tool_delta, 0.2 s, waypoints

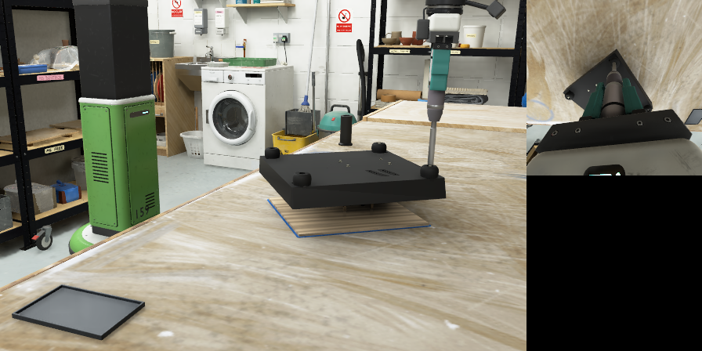R 326 93 1028, -1 100 0, -22 0 -98, 31. Base. Camera 375, 0 26 97, 100 0 0

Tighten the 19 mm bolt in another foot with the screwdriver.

R500500501500500500469
